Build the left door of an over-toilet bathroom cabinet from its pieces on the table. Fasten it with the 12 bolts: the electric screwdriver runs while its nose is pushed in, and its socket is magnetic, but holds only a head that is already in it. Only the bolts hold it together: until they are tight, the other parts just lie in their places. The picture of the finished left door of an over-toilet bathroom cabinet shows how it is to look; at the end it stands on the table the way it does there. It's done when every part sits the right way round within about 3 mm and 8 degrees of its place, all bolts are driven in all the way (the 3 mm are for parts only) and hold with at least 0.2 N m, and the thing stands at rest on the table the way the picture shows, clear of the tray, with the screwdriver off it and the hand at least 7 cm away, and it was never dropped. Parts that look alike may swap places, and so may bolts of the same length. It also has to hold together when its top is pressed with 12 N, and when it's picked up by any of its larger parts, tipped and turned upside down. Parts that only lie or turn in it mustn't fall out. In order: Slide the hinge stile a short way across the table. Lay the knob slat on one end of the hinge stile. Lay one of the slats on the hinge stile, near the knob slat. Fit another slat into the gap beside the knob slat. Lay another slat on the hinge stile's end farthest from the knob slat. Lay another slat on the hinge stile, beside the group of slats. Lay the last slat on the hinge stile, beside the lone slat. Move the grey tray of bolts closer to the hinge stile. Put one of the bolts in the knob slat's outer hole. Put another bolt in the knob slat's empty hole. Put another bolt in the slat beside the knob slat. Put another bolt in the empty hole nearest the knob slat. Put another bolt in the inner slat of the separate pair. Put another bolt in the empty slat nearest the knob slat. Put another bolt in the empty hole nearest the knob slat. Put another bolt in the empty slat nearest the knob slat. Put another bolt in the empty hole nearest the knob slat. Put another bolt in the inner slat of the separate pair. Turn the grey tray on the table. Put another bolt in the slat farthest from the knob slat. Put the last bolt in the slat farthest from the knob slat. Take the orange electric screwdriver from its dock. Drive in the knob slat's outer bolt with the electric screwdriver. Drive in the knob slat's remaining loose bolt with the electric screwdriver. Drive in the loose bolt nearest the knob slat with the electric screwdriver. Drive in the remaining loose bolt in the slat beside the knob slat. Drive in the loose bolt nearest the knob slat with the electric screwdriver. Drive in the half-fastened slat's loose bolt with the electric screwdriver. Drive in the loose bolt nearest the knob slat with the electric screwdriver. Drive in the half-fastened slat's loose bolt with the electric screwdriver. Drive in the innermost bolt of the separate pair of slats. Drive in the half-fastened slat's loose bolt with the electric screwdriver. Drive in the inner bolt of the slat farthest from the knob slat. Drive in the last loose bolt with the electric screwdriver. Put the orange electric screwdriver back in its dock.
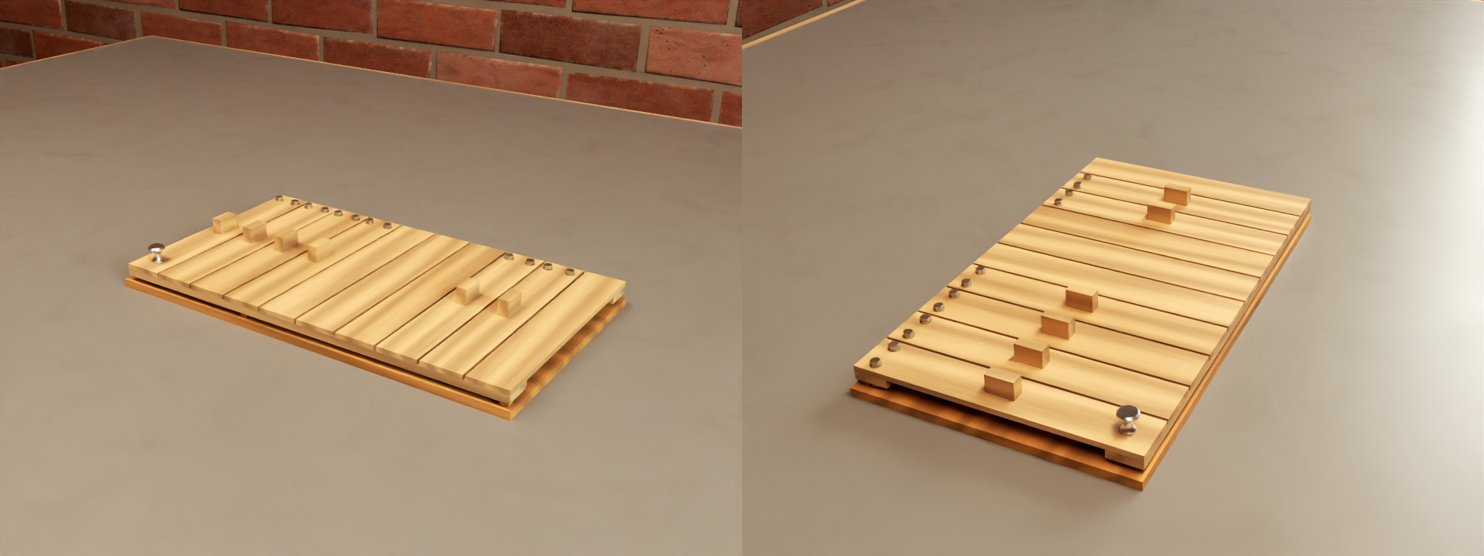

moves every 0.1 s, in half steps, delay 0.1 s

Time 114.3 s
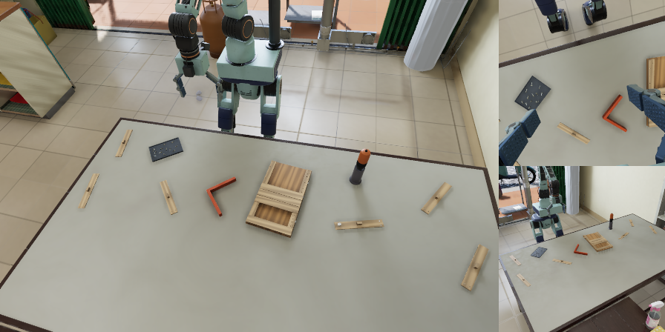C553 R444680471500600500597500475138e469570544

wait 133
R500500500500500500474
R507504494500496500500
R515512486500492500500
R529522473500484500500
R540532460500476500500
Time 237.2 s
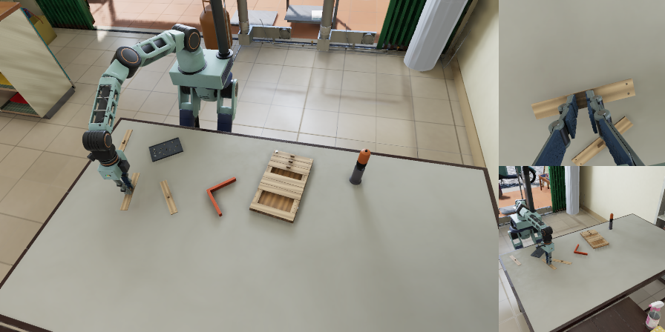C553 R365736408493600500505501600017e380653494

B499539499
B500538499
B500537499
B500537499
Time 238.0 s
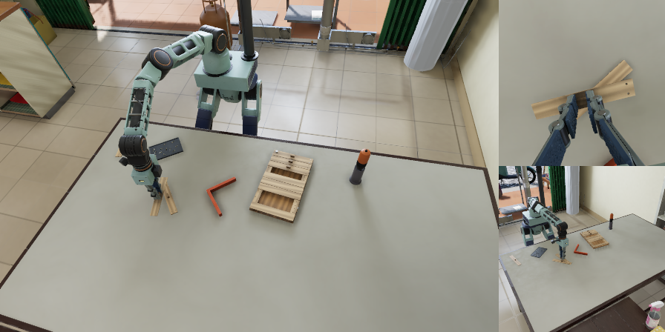C553 R395736401493600500506501600017e407653487

B500530499
B500528499
B500526499
B500523500
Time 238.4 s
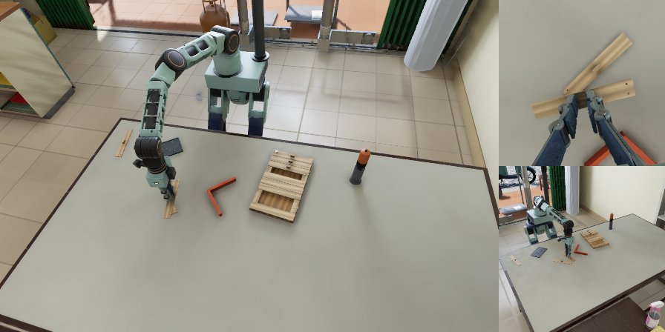C553 R407736398493600500506501600017e420653485

B500521500
B500519500
B499516499
B499513499
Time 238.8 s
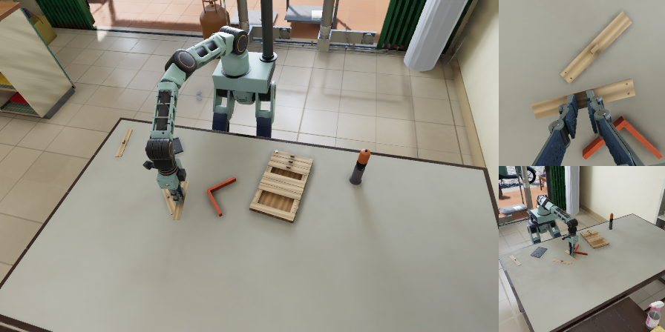C553 R416736396493600500506501600017e429653482

B500511500
B500509500
B500506500
hold
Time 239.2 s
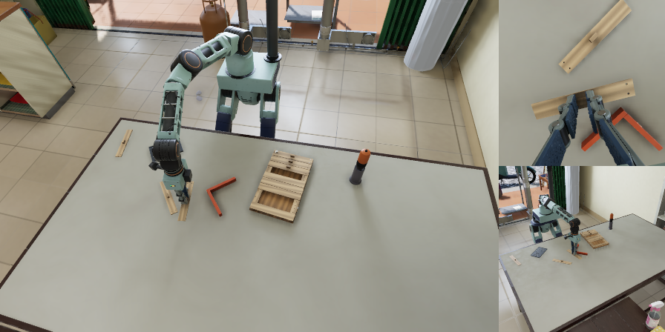C553 R421736395493600500506501600017e434653481

hold
hold
hold
hold
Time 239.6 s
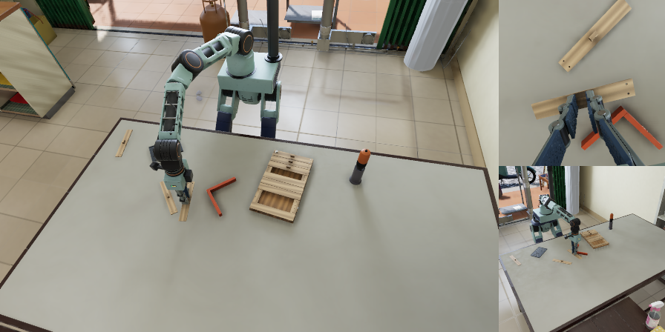C553 R422736395493600500506501600017e434653481

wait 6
R504500499500502500500
R512500499500508500500
R527500500500518500500
R547498499500530500500
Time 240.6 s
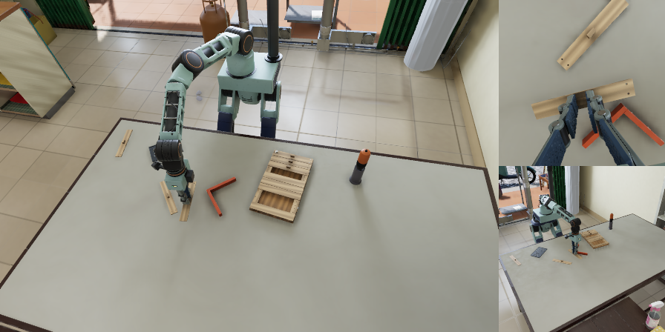C553 R423736395493600500511501599017e435653481

R564498500500540500500
R578502500500548500500
R584502499502552500500
R586500498502554500500
